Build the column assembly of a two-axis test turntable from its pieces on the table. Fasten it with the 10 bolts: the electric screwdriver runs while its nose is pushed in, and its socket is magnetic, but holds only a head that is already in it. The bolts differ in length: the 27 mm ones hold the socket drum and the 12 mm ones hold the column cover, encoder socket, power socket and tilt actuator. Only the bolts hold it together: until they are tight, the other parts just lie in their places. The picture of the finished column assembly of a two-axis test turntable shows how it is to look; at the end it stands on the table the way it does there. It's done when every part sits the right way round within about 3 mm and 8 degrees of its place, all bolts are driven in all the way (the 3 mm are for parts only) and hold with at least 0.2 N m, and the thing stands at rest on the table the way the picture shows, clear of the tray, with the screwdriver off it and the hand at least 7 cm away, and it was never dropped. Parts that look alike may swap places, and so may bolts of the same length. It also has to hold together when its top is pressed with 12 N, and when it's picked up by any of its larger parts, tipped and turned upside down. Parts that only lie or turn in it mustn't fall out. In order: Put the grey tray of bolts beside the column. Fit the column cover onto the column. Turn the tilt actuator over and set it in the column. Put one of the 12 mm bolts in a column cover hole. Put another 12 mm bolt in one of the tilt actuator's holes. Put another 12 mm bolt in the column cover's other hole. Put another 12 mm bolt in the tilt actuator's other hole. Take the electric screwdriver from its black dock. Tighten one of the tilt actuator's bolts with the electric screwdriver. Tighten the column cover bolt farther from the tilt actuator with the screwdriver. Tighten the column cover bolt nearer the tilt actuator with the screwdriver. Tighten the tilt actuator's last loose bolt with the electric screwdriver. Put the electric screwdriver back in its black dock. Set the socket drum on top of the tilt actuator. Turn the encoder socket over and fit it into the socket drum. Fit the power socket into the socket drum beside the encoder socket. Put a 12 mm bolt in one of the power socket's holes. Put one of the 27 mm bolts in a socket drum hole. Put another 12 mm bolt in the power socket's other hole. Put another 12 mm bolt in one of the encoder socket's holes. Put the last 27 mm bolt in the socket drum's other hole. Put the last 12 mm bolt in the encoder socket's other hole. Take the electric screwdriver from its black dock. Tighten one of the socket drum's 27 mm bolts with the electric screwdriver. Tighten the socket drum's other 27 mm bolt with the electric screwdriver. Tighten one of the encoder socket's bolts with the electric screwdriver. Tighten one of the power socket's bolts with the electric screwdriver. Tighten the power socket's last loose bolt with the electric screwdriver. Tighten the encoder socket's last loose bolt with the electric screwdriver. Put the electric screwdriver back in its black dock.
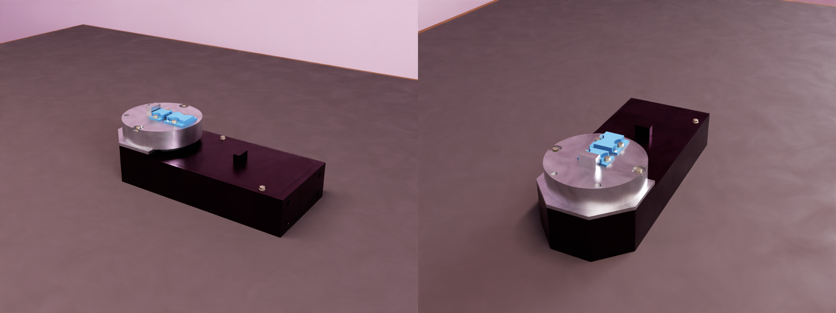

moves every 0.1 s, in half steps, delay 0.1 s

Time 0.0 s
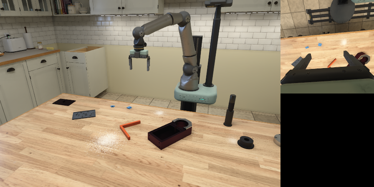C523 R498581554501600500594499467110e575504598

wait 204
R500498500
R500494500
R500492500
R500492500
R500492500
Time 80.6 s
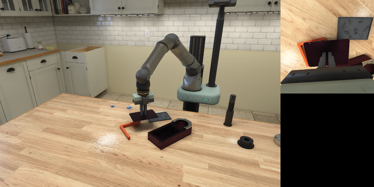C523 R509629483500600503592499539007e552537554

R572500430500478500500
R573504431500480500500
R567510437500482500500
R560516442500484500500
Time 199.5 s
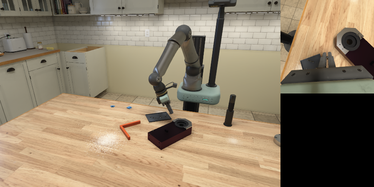C523 R548631498555583489490493401006e563527556

R517484458488520450500
R517488458485520454500e451544491
R517496458484520456500
R514502461485516463500
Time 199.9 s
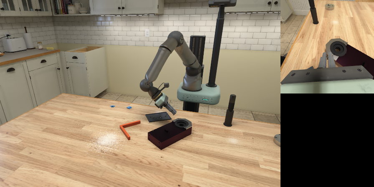C523 R551629488577557472472490404006e552536555

R509508469487514471500
R507512478492510479500
R504514491496504488500
R501510497498502496500
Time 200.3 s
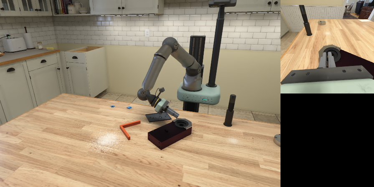C523 R553631484583541463464489407006e546544554

R502508499
R500506500
R500504500
hold
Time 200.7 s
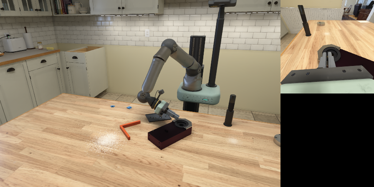C523 R553632483583541462463489408006e545544553

hold
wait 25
R500502500
R500504500
R500506500
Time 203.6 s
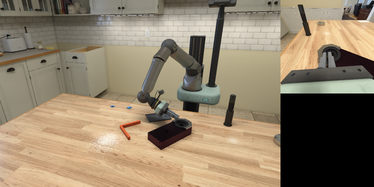C523 R553633483583541462463489408006e545544553

R500504500497498499500
R502502499
R504502498500500500500
hold
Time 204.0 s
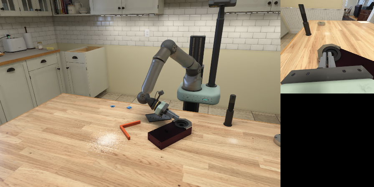C523 R553633483583540462464488408006e545545553

R502502499
hold
hold
R499500498499500498500
R497502499498500496500
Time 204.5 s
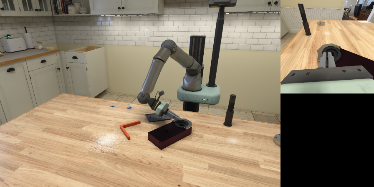C523 R553634483584539462464488408006e545546553

R498502501497500495500
R500500500496500493500
R498500501495500489500
R498500501494500488500
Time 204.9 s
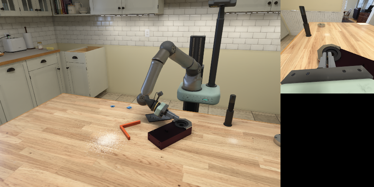C523 R553634483586532461463488408006e542548553

R498500501495500485500
R498502501495500485500
hold
R500500500498500496500
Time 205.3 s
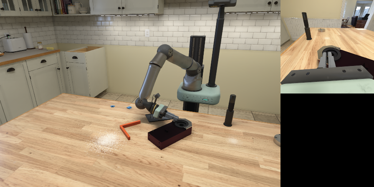C523 R552634484588524460462488408006e539553553

hold
hold
hold
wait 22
R500500500500500500514
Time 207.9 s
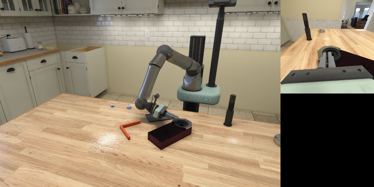C523 R552634484589524460462488408006e539553553

R500500500500500500506
hold
hold
hold
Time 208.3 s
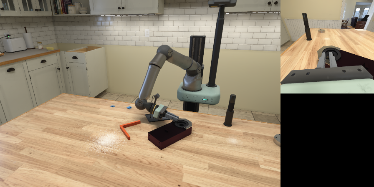C523 R552634484589524460462488408012e539553553

hold
hold
hold
hold
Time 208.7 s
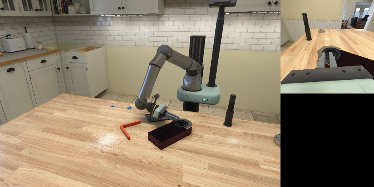C523 R552634484589524460462488408012e539553553

hold
hold
hold
hold
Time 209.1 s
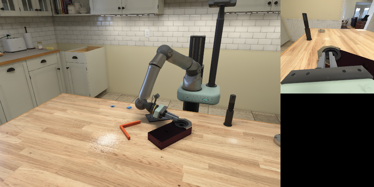C523 R552634484589524460462488408012e539553553

hold
hold
hold
hold
